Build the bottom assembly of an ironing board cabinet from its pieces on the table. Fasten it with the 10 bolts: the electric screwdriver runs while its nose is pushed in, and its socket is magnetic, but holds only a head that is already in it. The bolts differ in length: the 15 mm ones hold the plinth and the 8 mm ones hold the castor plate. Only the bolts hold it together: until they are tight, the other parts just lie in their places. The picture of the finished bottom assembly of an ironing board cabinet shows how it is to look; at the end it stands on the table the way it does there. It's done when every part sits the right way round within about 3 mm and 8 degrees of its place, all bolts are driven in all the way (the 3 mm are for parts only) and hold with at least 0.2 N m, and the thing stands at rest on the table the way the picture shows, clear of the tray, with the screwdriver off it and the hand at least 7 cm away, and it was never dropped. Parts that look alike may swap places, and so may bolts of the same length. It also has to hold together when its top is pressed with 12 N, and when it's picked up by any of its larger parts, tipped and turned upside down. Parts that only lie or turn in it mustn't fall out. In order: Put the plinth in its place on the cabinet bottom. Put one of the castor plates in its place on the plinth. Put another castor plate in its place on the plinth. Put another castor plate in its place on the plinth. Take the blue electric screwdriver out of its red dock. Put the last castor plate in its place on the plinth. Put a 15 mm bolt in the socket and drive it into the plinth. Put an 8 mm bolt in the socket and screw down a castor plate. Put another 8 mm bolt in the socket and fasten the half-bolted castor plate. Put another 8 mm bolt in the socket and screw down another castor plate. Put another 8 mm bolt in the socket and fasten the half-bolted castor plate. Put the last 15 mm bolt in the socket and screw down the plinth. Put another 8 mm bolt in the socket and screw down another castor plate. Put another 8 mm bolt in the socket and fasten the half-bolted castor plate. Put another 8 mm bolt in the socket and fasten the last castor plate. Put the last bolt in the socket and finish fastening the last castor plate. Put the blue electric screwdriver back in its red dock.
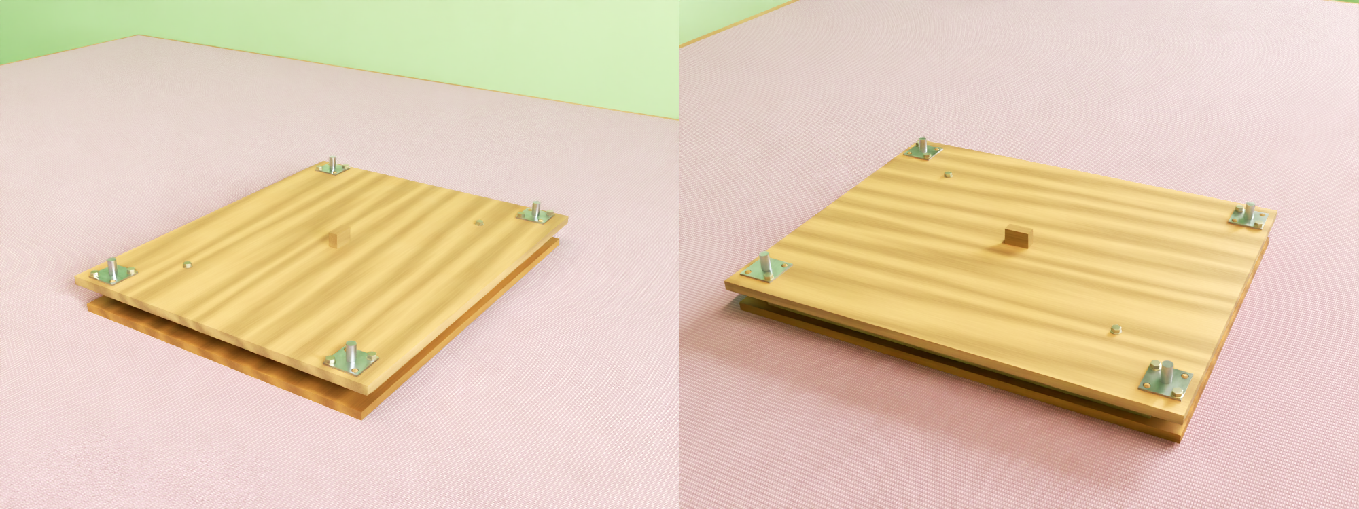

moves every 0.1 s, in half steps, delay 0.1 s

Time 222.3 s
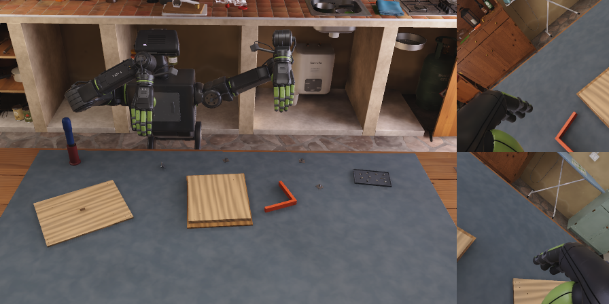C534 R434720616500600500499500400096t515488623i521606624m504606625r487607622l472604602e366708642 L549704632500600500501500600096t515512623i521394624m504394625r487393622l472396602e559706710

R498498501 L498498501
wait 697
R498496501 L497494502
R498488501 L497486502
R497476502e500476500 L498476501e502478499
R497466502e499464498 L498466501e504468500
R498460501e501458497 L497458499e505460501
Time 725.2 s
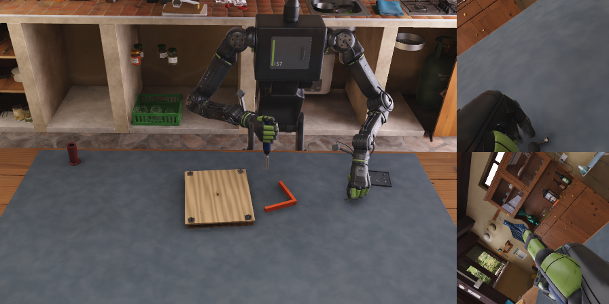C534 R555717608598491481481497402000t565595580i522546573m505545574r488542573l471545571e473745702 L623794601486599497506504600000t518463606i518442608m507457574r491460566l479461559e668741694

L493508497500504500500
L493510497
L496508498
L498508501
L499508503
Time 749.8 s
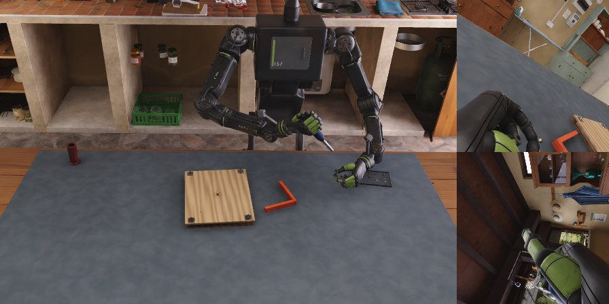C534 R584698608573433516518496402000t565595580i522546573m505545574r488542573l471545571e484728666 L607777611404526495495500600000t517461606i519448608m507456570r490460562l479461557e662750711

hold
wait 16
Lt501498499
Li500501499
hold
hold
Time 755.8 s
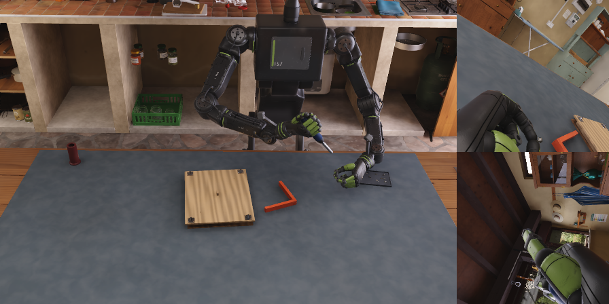C534 R583702608573433517517494402000t565595580i522546573m505545574r488542573l471545571e484729666 L607777611404526495495500600000t518460606i519448608m507456570r490460562l479461557e662750711

R494574506494504494500
R494576509492504495500
R498566508495504496500
R504550507496502498500
R510530505
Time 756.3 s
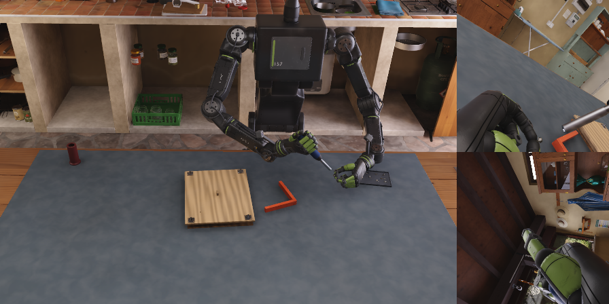C534 R582721610571431518514489402000t565595580i522546573m505545574r488542573l471545571e492736669 L607777611404526495495500600000t518460606i519448608m507456570r490460562l479461557e662750711

R512518504
R508508502
R505504504
R502500503
hold
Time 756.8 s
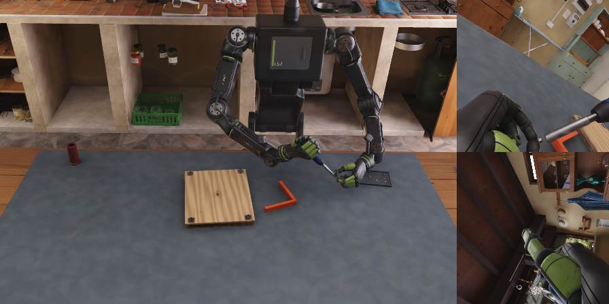C534 R585725610571432518514488402000t565595580i522546573m505545574r488542573l471545571e495737669 L607777611404526495495500600000t518460606i519448608m507456570r490460562l479461557e662750711

hold
hold
hold
hold
hold
hold
hold
hold
hold
hold
hold
Lt500498499
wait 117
L498496504
L498494504
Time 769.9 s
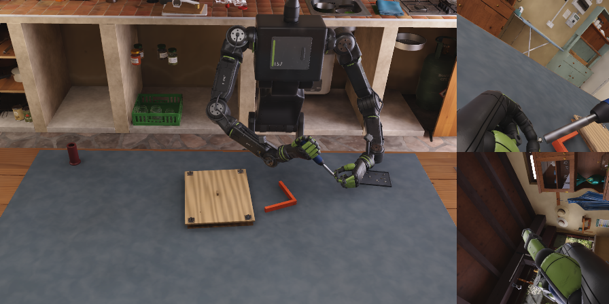C534 R585725610571432518514488402000t565595580i522546573m505545574r488542573l471545571e495737669 L607777611404526495495500600000t518460606i519448608m507456570r490460562l479461557e662750711

L498494504
hold
L498496504
L498494504
L497494502
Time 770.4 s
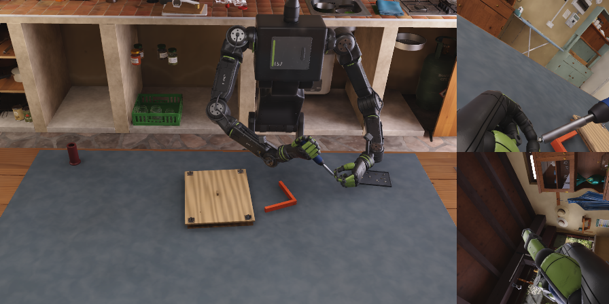C534 R585725610571432518514488402000t565595580i522546573m505545574r488542573l471545571e495737669 L607776612404526495495500600000t518460606i519448608m507456570r490460562l479461557e662750711

hold
L496496500
L496496500496496500500e499500503
L496498500498498501500
L495500503505506501500
